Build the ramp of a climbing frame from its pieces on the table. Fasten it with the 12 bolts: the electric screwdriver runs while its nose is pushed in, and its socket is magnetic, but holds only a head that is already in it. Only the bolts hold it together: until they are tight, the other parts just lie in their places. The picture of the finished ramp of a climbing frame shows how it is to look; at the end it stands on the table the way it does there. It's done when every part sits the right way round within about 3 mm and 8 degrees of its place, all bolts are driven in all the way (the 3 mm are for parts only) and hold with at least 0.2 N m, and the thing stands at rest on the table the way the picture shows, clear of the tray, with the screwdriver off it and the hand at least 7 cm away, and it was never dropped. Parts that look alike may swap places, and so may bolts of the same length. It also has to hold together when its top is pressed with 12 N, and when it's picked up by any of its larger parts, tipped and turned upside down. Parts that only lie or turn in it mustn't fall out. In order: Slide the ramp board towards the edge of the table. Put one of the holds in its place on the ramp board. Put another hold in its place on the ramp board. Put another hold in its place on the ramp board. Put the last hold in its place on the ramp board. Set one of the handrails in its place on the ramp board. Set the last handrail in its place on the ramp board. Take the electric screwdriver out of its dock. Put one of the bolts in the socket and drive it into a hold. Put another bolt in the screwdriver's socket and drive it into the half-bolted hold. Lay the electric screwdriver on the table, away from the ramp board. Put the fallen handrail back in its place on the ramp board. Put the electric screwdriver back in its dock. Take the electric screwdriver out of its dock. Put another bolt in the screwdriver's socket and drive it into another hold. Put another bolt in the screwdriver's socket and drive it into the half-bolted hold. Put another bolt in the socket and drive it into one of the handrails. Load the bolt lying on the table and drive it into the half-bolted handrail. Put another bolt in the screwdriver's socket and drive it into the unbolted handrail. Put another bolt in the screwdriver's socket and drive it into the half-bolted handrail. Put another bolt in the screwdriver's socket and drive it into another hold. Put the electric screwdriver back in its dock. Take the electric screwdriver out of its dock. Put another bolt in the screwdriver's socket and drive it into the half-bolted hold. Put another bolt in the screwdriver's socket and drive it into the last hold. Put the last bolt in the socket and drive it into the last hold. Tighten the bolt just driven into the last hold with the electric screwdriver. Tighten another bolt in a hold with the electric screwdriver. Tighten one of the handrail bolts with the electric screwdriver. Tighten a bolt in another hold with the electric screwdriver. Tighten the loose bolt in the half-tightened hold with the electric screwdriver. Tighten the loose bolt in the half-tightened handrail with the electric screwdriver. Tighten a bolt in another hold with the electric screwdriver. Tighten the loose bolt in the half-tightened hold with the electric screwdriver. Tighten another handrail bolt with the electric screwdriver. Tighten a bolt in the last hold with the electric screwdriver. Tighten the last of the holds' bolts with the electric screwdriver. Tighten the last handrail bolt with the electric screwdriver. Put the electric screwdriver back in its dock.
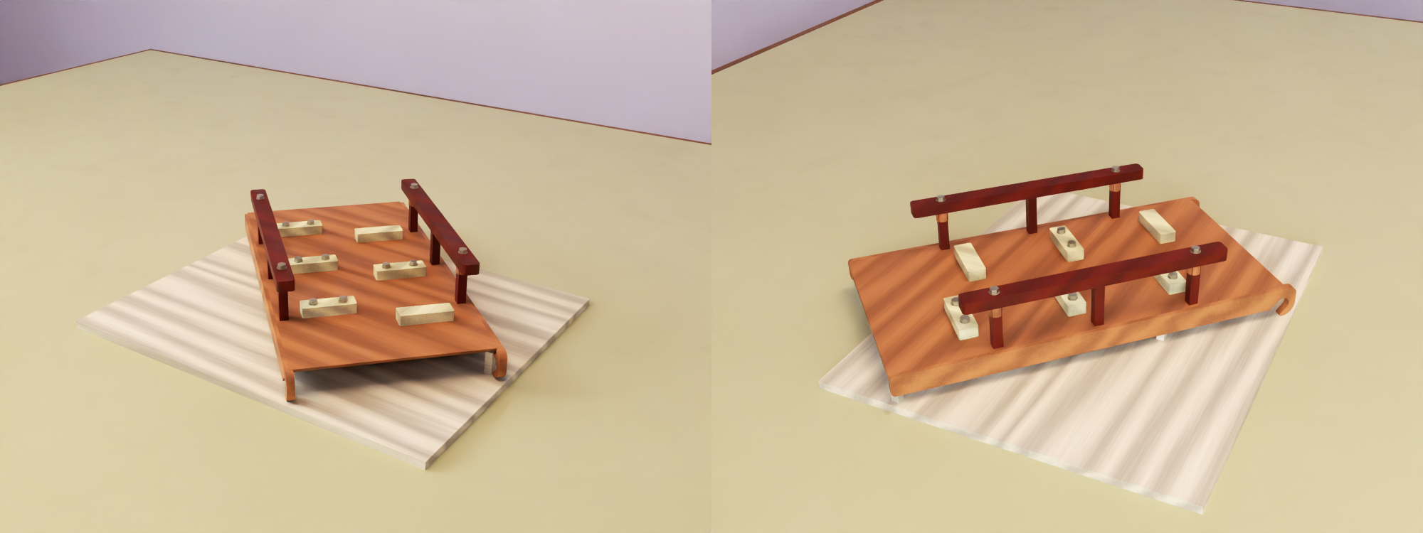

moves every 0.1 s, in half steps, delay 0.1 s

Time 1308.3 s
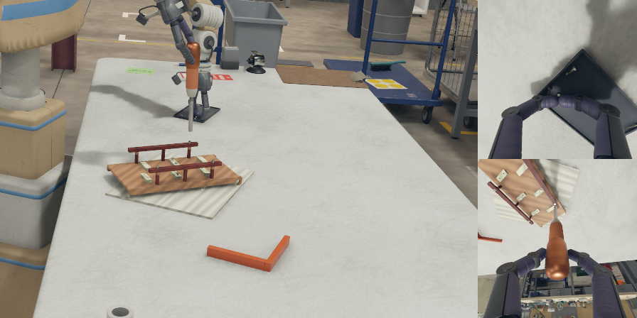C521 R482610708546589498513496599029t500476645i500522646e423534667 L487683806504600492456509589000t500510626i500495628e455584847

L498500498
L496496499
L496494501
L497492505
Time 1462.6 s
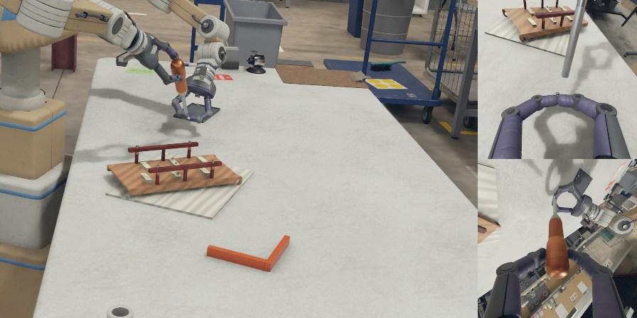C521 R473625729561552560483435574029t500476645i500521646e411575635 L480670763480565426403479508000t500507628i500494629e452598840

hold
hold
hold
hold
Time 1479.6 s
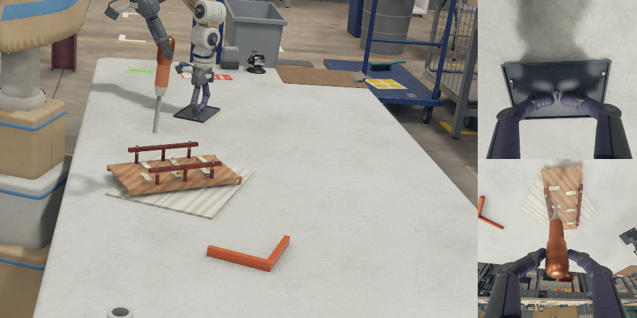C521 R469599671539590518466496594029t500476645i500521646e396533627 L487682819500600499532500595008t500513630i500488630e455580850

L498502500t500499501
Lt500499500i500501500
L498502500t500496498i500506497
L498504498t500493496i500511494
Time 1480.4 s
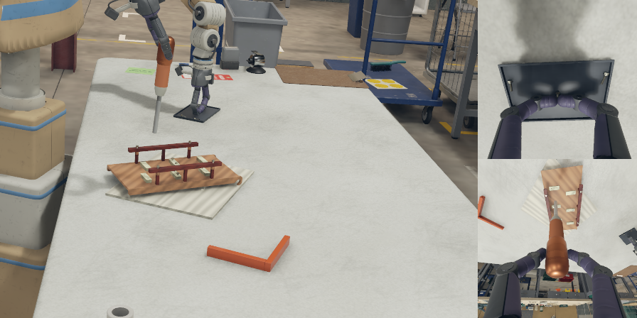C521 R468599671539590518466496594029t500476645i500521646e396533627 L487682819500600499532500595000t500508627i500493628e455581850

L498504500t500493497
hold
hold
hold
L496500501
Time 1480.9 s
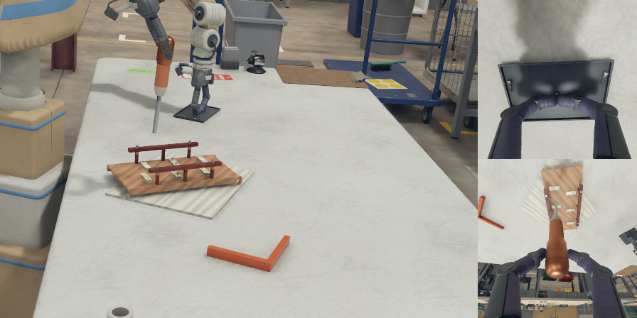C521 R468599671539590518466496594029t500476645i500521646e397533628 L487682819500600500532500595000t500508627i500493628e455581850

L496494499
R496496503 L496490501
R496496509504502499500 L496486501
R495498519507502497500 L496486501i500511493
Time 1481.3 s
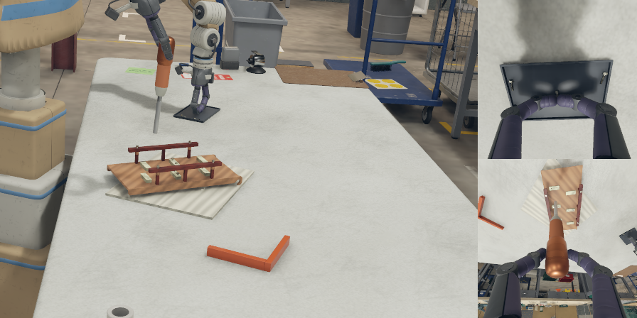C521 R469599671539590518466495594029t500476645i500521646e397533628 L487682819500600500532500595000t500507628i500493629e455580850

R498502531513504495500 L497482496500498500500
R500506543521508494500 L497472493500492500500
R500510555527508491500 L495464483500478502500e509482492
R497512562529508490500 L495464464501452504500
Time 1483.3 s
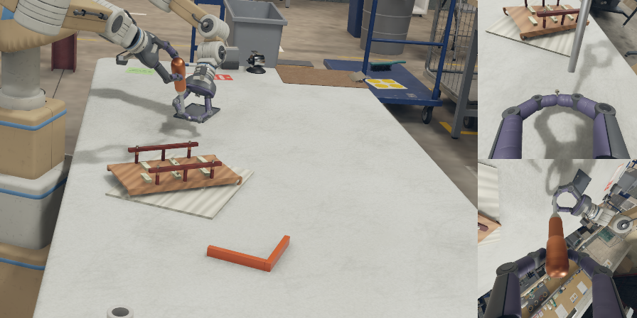C521 R473624728560552560483434573029t500476645i500521646e410574634 L481670763481566427402479507000t500506629i500494630e452597840

Lt500498499i500505497
R498496500
hold
Lt500497498i500506496
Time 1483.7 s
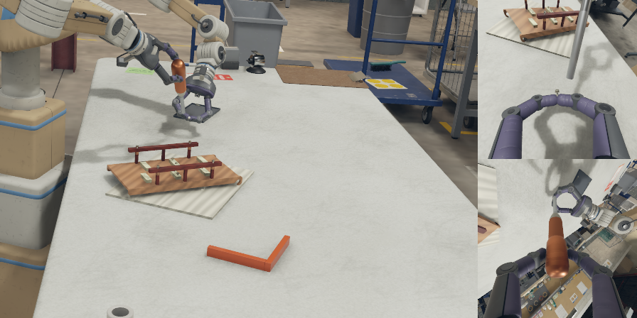C521 R473625729560552560483434573029t500476645i500521646e410575635 L481669763481565426402479507000t500506629i500494630e452597840

Li500507496
Lt500496498i500508495
Lt500496497
Lt500497498i500507495
Lt500498499i500505497
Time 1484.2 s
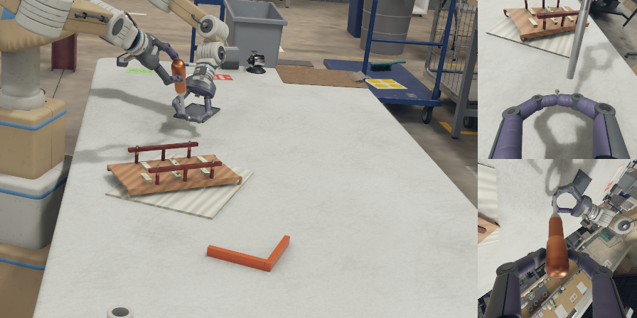C521 R473625729560552561483434573029t500476645i500521646e410575635 L481670763481565426402479507000t500506629i500494630e452597840

hold
hold
hold
hold
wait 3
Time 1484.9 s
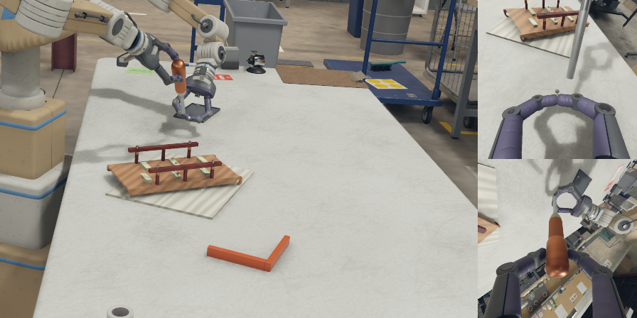C521 R473625729560552561483434573029t500476645i500521646e410575635 L481670763481565426402479507000t500506629i500494630e452597840

hold
hold
hold
hold
hold
hold
hold
hold
hold
hold
hold
Li500505496
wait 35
Lt500498500
hold
hold
Li500506496
hold
hold
hold
hold
hold
hold
L496496499
L490498500
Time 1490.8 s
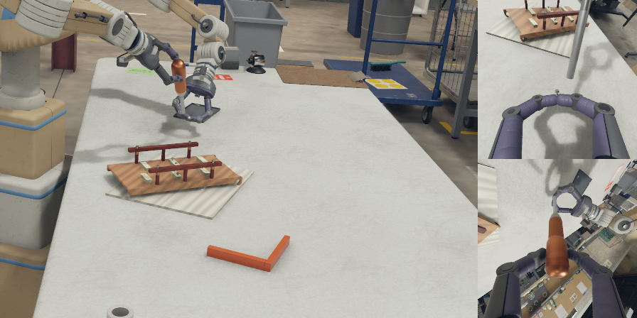C521 R473625729560552561483434573029t500476645i500521646e410575635 L481670763481565426402479507000t500506629i500494630e452597840

L484498503
L482498503
L484498503
hold
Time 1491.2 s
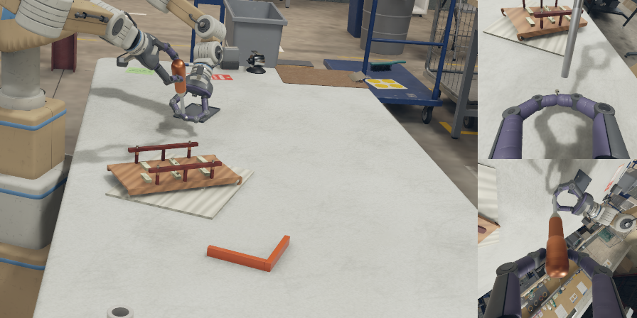C521 R473625729560552561483434573029t500476645i500521646e410575635 L478670763481565426402479507000t500506629i500494630e451598842

hold
L498496500
hold
hold
hold
hold
hold
hold
hold
hold
hold
hold
hold
Rt500524490
hold
hold
hold
hold
Lt500499500
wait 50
L496496499
L495492495
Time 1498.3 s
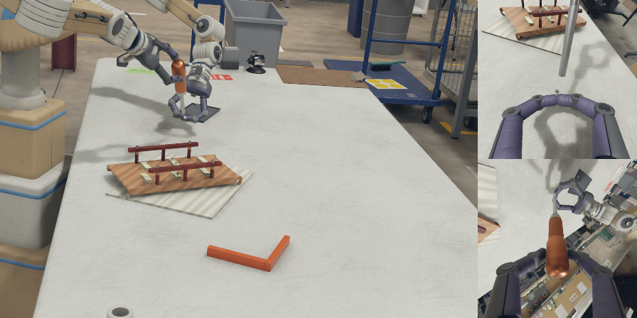C521 R473625729560552561483434573029t500476645i500521646e410575635 L478670764481565426402479507000t500506629i500494630e450598843

L494486491
L493482487
L493482487
L496484489
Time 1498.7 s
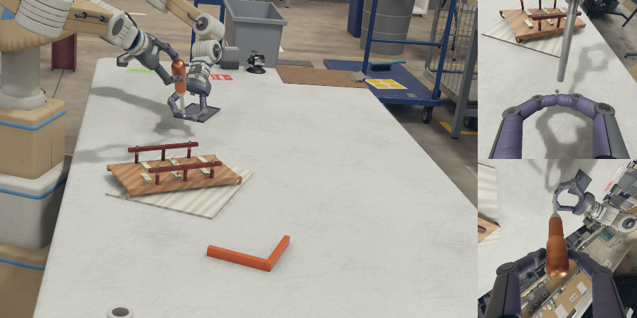C521 R473625729560552561483434573029t500476645i500521646e410575635 L477668762481565426402479507000t500506629i500494630e450598843

L497484493
L497488494
L497492496
L495494497
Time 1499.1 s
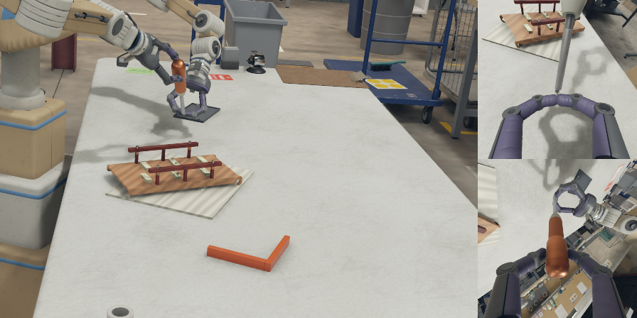C521 R473625729560552561483434573029t500476645i500521646e410575635 L477666760481565426402479507000t500506629i500494630e450597843

L496494499
hold
hold
hold
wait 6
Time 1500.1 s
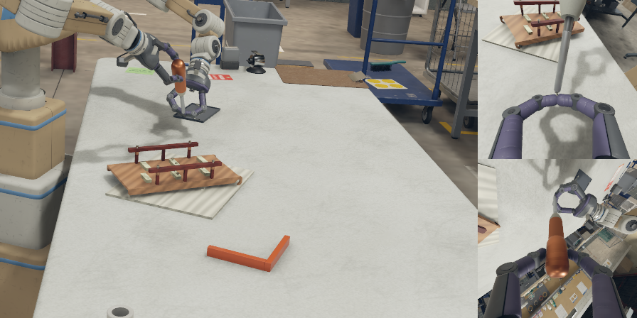C521 R473625729560552561483434573029t500476645i500521646e410575635 L477665760481565426402479507000t500506629i500494630e450597843

hold
L498496498500502498500
L498496498499506494500
L498496498496510489500
L500496498495514485500
L498498498497516482500
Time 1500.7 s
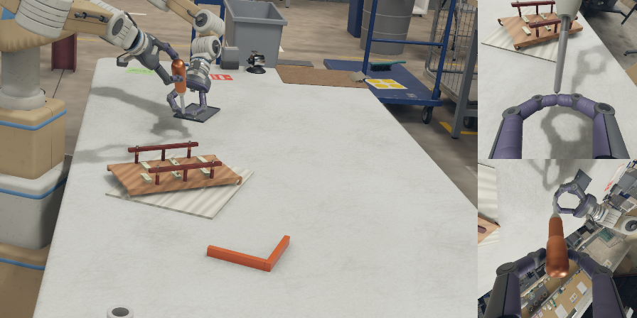C521 R473625729560552561483434573029t500476645i500521646e410575635 L477665760481565426402483511000t500506629i500494630e450597843

L498496498497516482500
L498496498495514483500
L498496500495512487500
L498496498498508490500
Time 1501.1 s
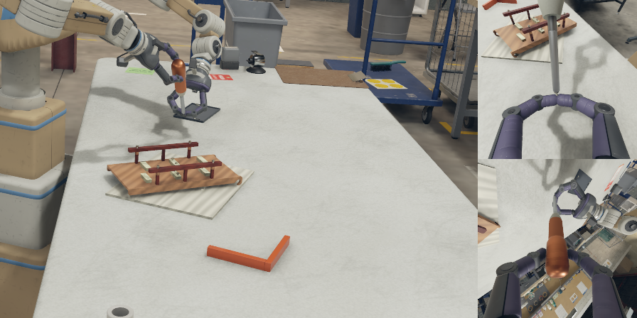C521 R473625729560552561483434573029t500476645i500521646e410575635 L477665760481565426402496522000t500506629i500494630e451596843

L498496498499504494500
L498496498
hold
hold
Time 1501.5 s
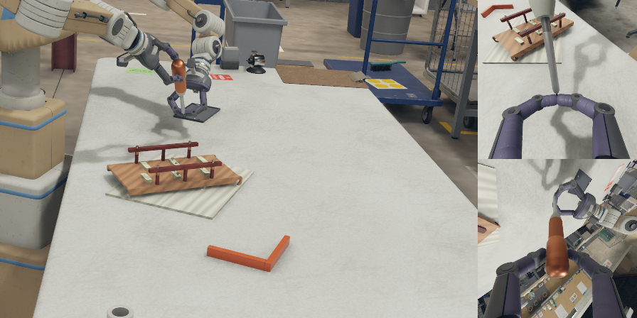C521 R473625729560552561483434573029t500476645i500521646e410575635 L477665760481564426403501526000t500506629i500494630e451596843

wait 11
R498496500501504504500
R498494500501508508500
R500494500501516518500 L498496500
R502494500504526530500e530464529
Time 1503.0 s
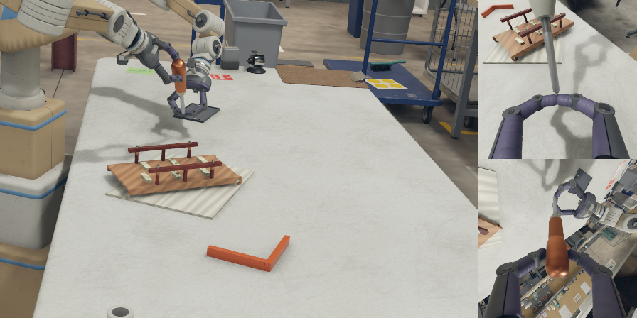C521 R473625729560554559488433574029t500476645i500521646e411574635 L477665760481564426403501526000t500506629i500494630e451596843

R506492501505532536500t500524491
R506492501505532538500
R504494499505532538500
R502496498505532538500 L498496498
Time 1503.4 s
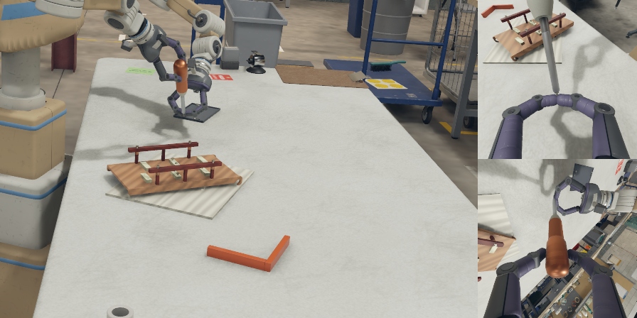C521 R474625729556567548521432570029t500476645i500521646e417567642 L477665760481564426403501526000t500506629i500494630e451596843

R500496498505532538500t500524490
R498496498507534537500 L495496497
R498496498507534535500 L495496497
R498496498509534535500
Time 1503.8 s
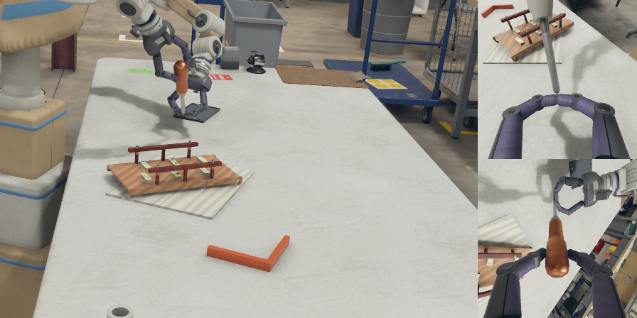C521 R475625728548578540550438561029t500476645i500521646e422562650 L477665760481564426403500526000t500506629i500494630e451596843

R496496499509534535500
R495496497508534533500
R498494498507526525500e509486525 L498494498
R498496498503516518500
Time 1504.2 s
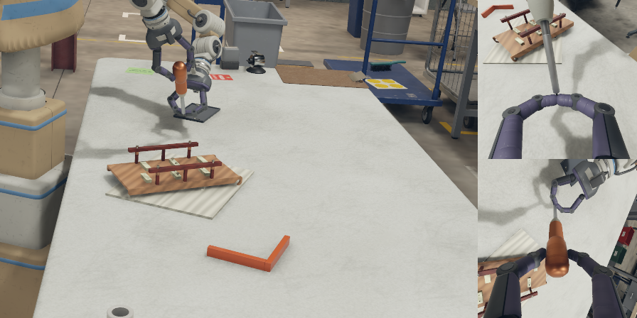C521 R474625728536587534578452540029t500476645i500521646e425560656 L477665760481564426403501526000t500506630i500494630e451596843

R496496499501508508500
Ri500467484 L495496497
hold
hold
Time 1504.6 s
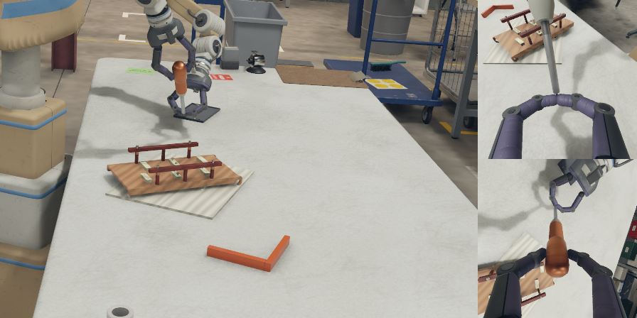C521 R474625728533589533583456535029t500476645i500521646e426558659 L477665759481564426403500526000t500506630i500494630e451596843

L496496501
L496498501
L498500500
hold
hold
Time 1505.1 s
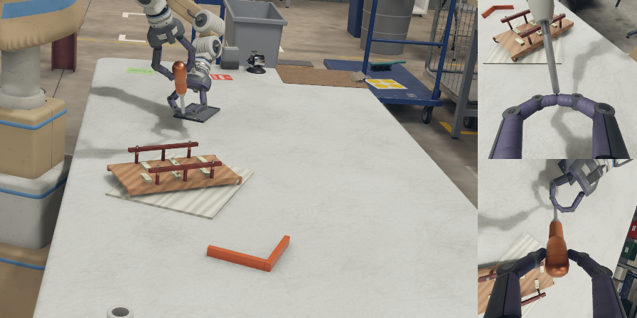C521 R474625728533589533583456535029t500476645i500521646e426558659 L477665760481564426403501526000t500506630i500494630e451596843

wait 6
L498496498
hold
Lt500499500i500503498
Lt500499500i500501500
Lt500502500i500498500
Lt500505500i500496500
Lt500509500i500491500
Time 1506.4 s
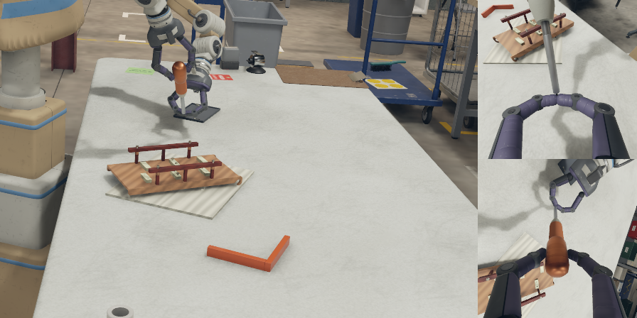C521 R474626728533588533583456535029t500476645i500521646e426558659 L477665759481564426403500526000t500506630i500494631e451596843

Lt500509500
Lt500505500
Lt500501500
hold
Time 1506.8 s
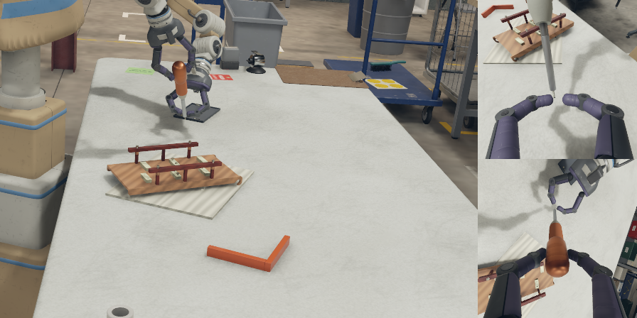C521 R474626728533589533583456535029t500476645i500521646e426558659 L477665760481564426403501526012t500515630i500486631e451596843

hold
hold
hold
hold
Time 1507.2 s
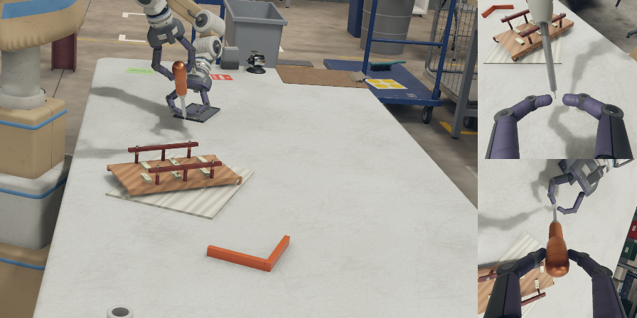C521 R474626728533589533583456535029t500476645i500521646e426558659 L477665760481564426403501526014t500515630i500485631e451596843

hold
hold
hold
hold
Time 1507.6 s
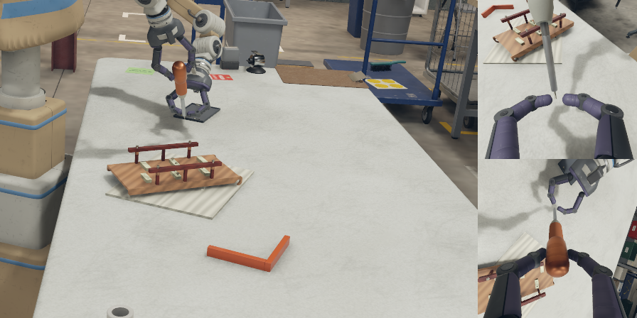C521 R474626728533589533583456535029t500476645i500521646e426558659 L477665760481564426403501526014t500515630i500485631e451596843

hold
hold
hold
hold
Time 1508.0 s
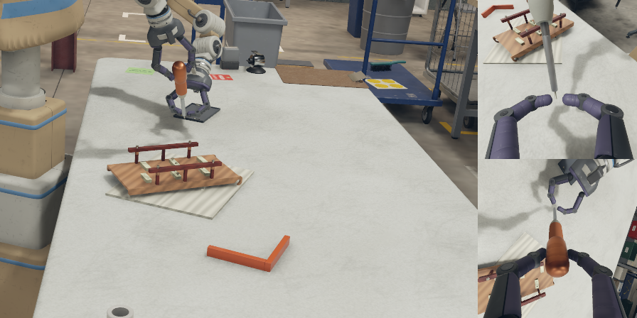C521 R474626728533589533583456535029t500476645i500521646e426558659 L477665760481564426403501526014t500515630i500485631e451596843

hold
hold
hold
hold
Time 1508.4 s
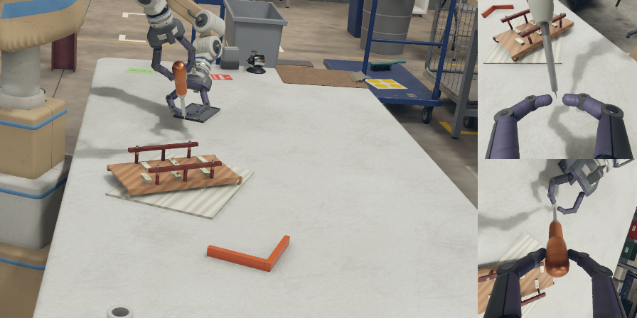C521 R474626728533589533583456535029t500476645i500521646e426558659 L477665760481564426403501526014t500515630i500485631e451596843

hold
hold
hold
hold
hold
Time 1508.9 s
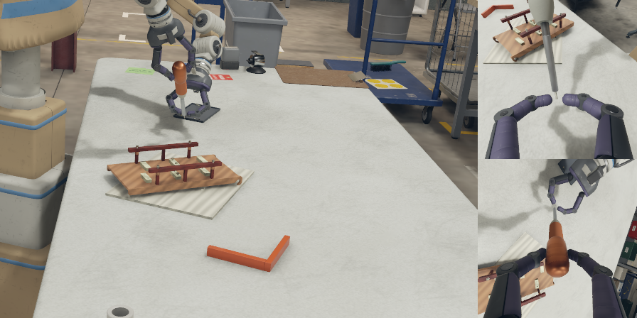C521 R474626728533589533583456535029t500476645i500521646e426558659 L477665760481564426403501526014t500515630i500485631e451596843

hold
hold
hold
hold
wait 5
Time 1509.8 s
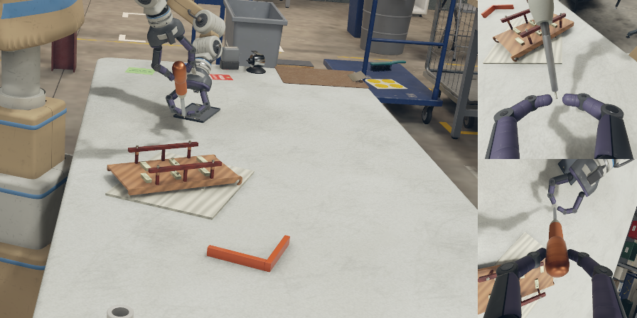C521 R474626728533589533583456535029t500476645i500521646e426558659 L477665760481564426403501526014t500515630i500485631e451596843

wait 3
L496496501
L496494503
R495492497 L500488508
R495488493 L501482514
R492474481498500498500 L504476520
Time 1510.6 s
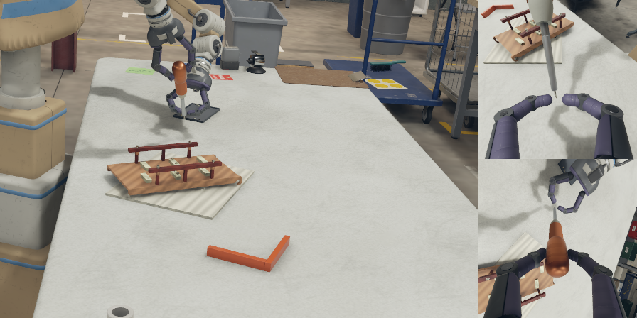C521 R474625728533589533583456535029t500476645i500521646e426558659 L478664760481564426403500526014t500515630i500485631e451595843

R487462466495498497500 L503474524
R484456450491492494500 L502480522
R480460439482486489500 L499488518
R481464432475482484500e481446473 L505492536
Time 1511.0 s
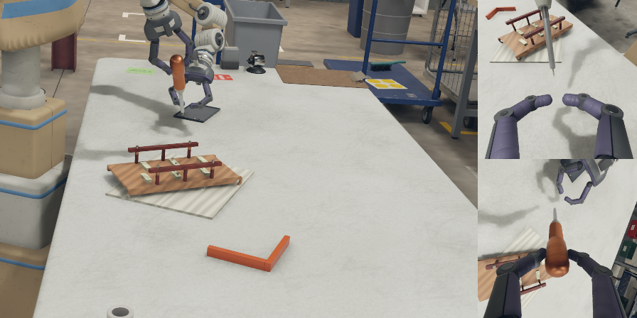C521 R473620723534589531582456537029t500476645i500521646e424554654 L479661765481565426403501525014t500515630i500485631e451593847

R483468432470478483500 L508492564
R481474434468476484500e476448478 L510494586501504496500
R479478435469474486500e474446479 L510494594504508491500t500505500i500496500
R479478433469474486500 L508492586510520478500t500516501i500484500
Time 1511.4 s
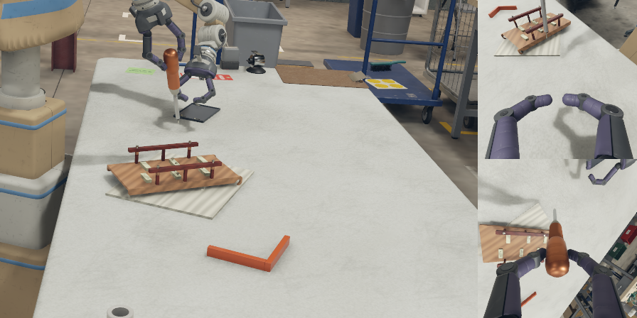C521 R469614708541590518568457559029t500476645i500521646e419544648 L481660777481565426404502526014t500515630i500485631e449590852

R481478432471474487500 L506488566514532465500t500520508i500473515
R483486432469472488500 L504492552520542455500t500531515i500469515
R483488432470470489500e468476473 L504490544524548453500t500531513i500464511
R483488434472470491500e463466475 L506492542526554452500t500524507i500476504
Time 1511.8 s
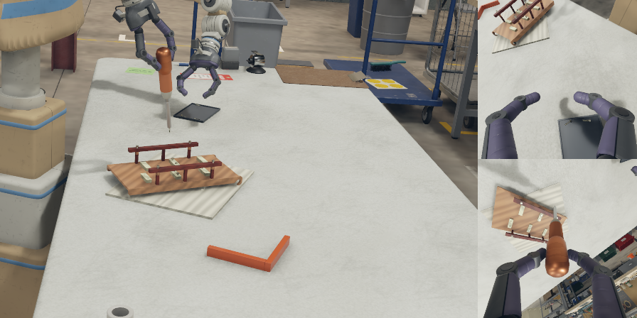C521 R466611694547588507551466579029t500476645i500521646e413537642 L483659792483575436413519545062t500538639i500460643e449583858

R481488434472470493500 L506494542526558454500t500514502i500485501
R482488436473470495500 L506492542527558458500t500508500i500495500
R481492434473470497500 L506494542529562462500
R483496440477472498500 L505494540531564468500
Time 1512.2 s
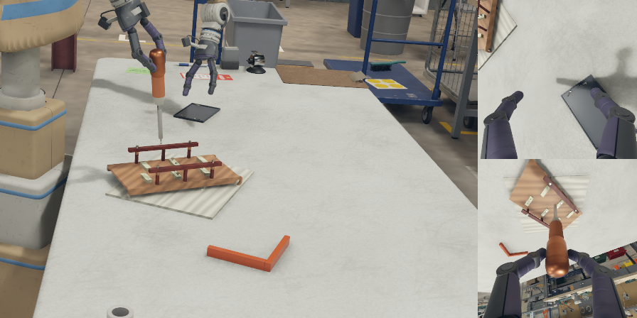C521 R463609683551586501533479592029t500476645i500521646e405532636 L485659801488588453441531575111t500563646i500435647e450576859

R486502450482476499500 L505494538529564472500
R489512465486484501500 L504494540530564474500
R493520483492492501500 L504494540530564478500e519470480
R497526494496496501500 L503494536529560482500
